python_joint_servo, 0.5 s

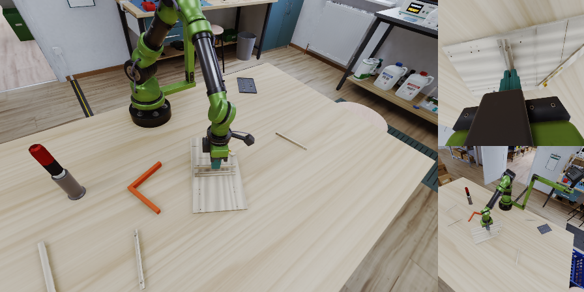R joints -32 32 -30 107 6 54 97, 403 54 54, 0 0 -100, -87 50 0, 3. Camera 703 -203 584, -50 44 -74, 59 80 8
arm.servo_j([-0.553, 0.553, -0.521, 1.875, 0.108, 0.950, 1.689])
arm.gripper.move(0.003)

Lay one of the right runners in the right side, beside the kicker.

arm.servo_j([-0.540, 0.580, -0.506, 1.881, 0.136, 0.913, 1.683])
arm.gripper.move(0.000)
